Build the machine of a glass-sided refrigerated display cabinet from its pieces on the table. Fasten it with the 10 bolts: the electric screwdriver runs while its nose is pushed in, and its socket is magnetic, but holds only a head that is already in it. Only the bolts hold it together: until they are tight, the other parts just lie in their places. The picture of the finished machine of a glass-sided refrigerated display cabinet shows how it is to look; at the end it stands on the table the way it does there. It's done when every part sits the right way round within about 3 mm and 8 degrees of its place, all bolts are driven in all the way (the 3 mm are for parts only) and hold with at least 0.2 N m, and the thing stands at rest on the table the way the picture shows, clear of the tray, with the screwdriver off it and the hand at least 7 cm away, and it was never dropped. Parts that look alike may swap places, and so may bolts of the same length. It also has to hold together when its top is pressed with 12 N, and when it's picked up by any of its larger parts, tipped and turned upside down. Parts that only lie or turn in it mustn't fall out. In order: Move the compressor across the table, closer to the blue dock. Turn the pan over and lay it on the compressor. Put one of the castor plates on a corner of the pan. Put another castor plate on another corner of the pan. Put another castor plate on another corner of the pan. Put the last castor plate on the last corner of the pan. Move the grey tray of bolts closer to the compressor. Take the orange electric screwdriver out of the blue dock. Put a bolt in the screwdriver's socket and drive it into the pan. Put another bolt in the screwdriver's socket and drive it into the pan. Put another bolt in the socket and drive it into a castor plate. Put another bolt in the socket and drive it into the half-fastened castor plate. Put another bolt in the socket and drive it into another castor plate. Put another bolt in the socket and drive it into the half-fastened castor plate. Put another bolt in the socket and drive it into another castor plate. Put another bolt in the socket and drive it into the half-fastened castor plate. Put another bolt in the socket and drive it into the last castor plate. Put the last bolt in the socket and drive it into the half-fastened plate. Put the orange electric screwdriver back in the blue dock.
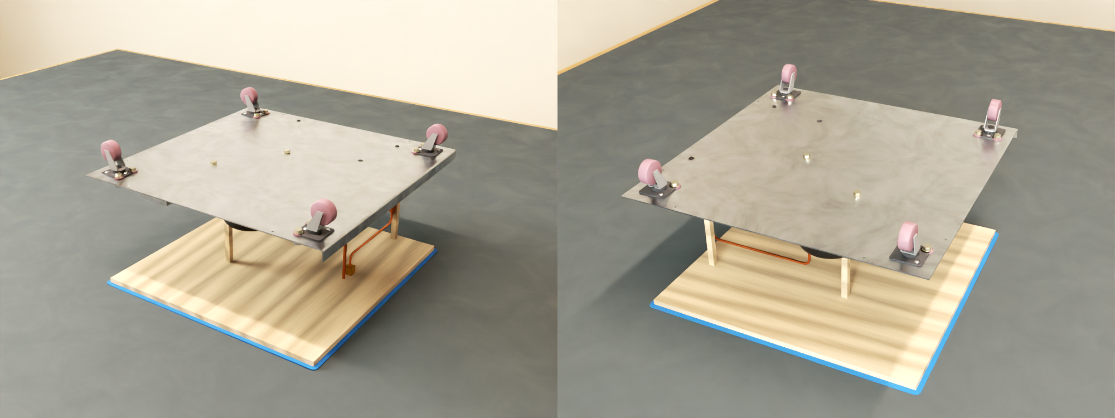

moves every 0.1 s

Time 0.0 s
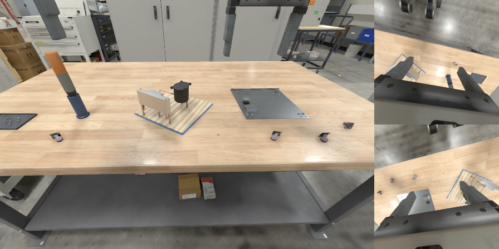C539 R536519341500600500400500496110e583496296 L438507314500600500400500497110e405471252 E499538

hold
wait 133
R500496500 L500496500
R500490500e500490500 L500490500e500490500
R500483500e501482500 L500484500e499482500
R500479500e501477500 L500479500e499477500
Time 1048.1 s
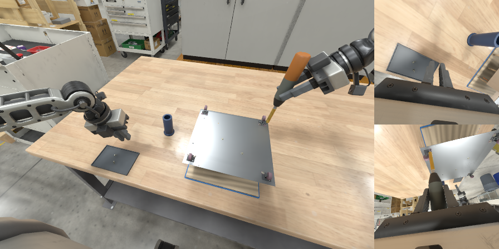C546 R568561347434573516477500403034e604545270 L443605338519597516598480506013e380539281 E516546

L482512476491487508500
L482512476491488507500
L484512477492488507500
L487512481493490506500
L491513485494493504500
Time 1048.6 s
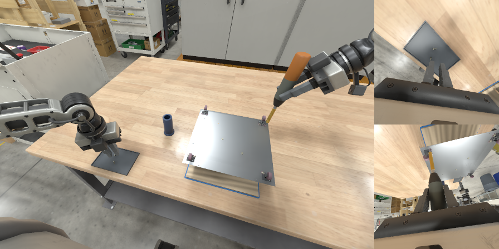C546 R568561347434573516477500403034e604545270 L434612326503600504595496530013e379538279 E516546

L494513490497496503500
L497514494498498502496
L499514497
L499512499500499500500
L499507500
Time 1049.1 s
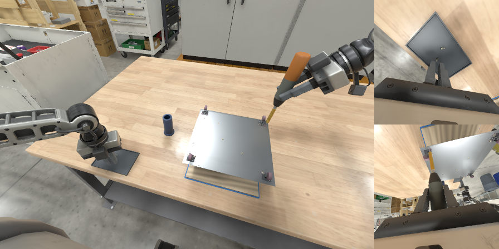C546 R568561347434573516477500403034e604545270 L432619323500600500594500535008e379541280 E516546

L500502500
hold
hold
hold
hold
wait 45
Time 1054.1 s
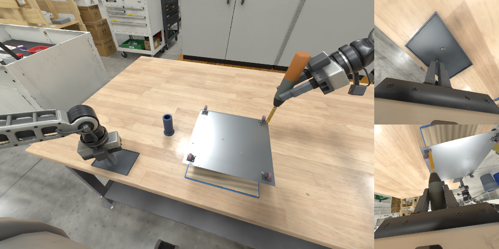C546 R568561347434573516477500403034e604545270 L432619323500600500594500535008e379541280 E516546

R499500499
R498502499
R499503499
R500503499
R500502500
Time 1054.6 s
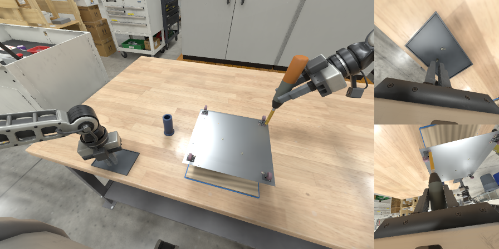C546 R567563347434573516477500403034e604546270 L432619323500600500594500535008e379541280 E516546

R500502500
R500502500
R500499500
hold
hold
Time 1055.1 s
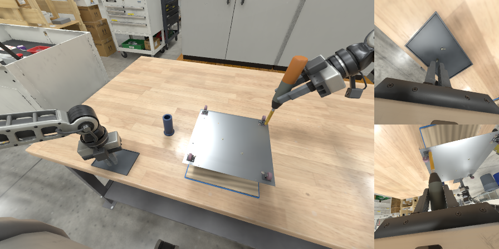C546 R567564347434573516477500403034e604546270 L432619323500600500594500535008e379541280 E516546

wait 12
R500500500
hold
R499500499
R499500499
R500500499
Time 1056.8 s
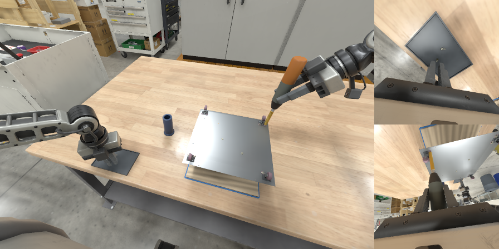C546 R567564347434573516476500403034e604546270 L432619323500600500594500535008e379541280 E516546

R501500499
hold
R502500499
R502500500
R501500501
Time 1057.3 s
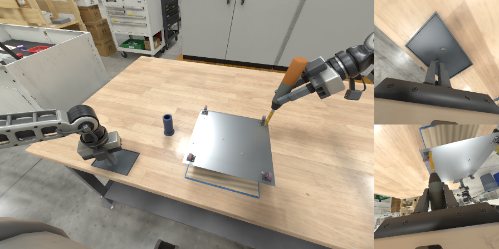C546 R567564347433573516477500403034e605547269 L432619323500600500594500535008e380541280 E516546

R500500501
R499500500
hold
hold
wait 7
R500501499
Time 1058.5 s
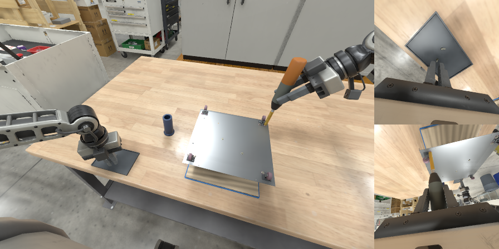C546 R567564347434573516477500403034e604547270 L432619323500600500594500535008e379541280 E516546

R500502499
R500503500
R500499500
hold
hold
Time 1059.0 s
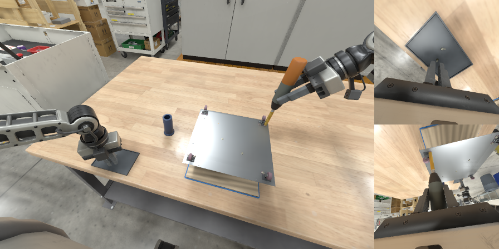C546 R567564347434573516476500403034e604547269 L432619323500600500594500535008e379541280 E516546

hold
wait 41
L500502499500498500500
L500503499
L500503499500498500500
L500503499500497500500
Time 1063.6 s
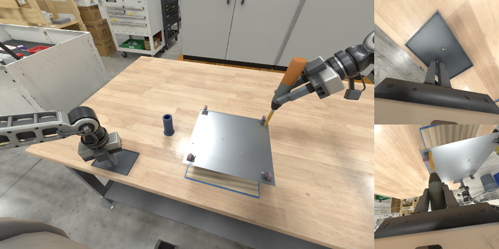C546 R567564347434573516477500403034e604547270 L432620323500600500593500538008e380541280 E516546

L500504499
L500504500500499500500
L500504500
L500504500
L500503500
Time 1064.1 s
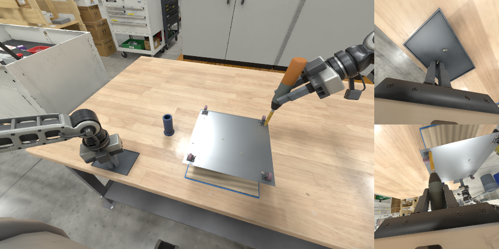C546 R567564347434573516477500403034e604547270 L432623323500600500592500539008e380542280 E516546

L500503500
L500504499
L500500500
R500499500
L500500500
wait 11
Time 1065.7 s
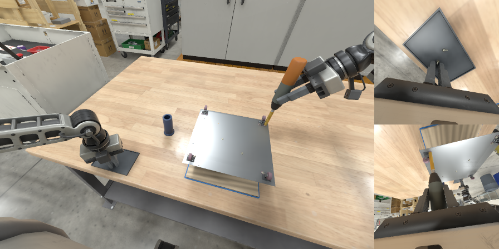C546 R567564347434573516477500403034e604547270 L432623323500600500592500539008e380542280 E516546

L500500500500500500497
hold
R500501500 L500500500500500500497
R501502500
R501503500
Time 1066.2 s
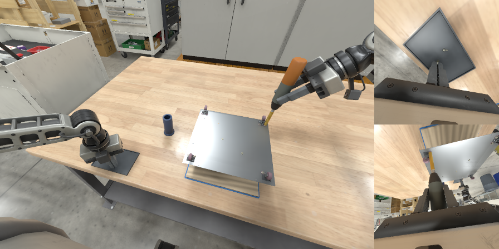C546 R567565347433573516477500403034e604547270 L432623323500600500592500539001e380542280 E516546

R501504500 L500500500500500500505
R500505500
R500505500
hold
R501504500
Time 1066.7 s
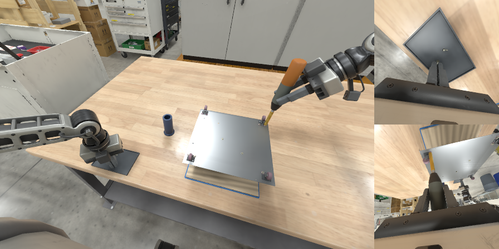C546 R567565347433573516477500403034e604547270 L432623323500600500592500539002e380542280 E516546

hold
hold
R500505500
L500498500
L500494500
